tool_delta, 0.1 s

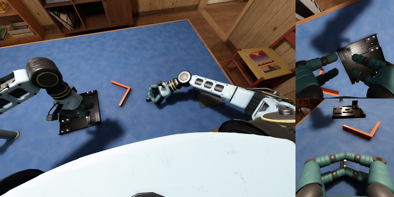R 5 581 290, -82 53 -20, -24 0 97, 0, tips 19 -5 109, 19 6 109, -19 5 108, -19 -5 108. L -288 466 155, -3 98 -21, -99 0 11, 26, tips 19 21 109, 19 -21 109, -19 -21 109, -19 21 109. Base. Camera 1368, 0 90 44, 100 0 0

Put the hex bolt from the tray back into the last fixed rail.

R499500502500500500500t500506496i500491493m500493495r500507495 L500500500500500500501t500499500i500500500m500500500r500500499 B500500500
